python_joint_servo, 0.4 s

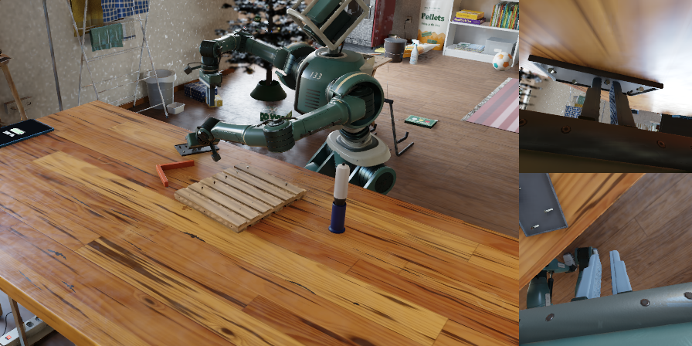R joints 108 69 -97 118 -80 96 -135, 384 -299 891, 0 -1 -100, 7 -100 1, 14. L joints 80 13 -98 80 -72 33 -35, 490 -144 778, 5 -77 -64, 100 6 0, 13. Torso joints 252. Base. Camera 965 1601 1592, -34 -82 -45, -93 38 2
right.servo_j([1.892, 1.199, -1.698, 2.059, -1.391, 1.681, -2.348])
right.gripper.move(0.014)
left.servo_j([1.402, 0.228, -1.703, 1.394, -1.251, 0.573, -0.606])
left.gripper.move(0.013)
torso.move(0.252)
base.move(0.000, 0.000, 0.000)

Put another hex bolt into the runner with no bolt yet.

right.servo_j([1.892, 1.198, -1.698, 2.057, -1.390, 1.682, -2.349])
left.servo_j([1.409, 0.227, -1.711, 1.400, -1.259, 0.572, -0.594])
left.gripper.move(0.000)
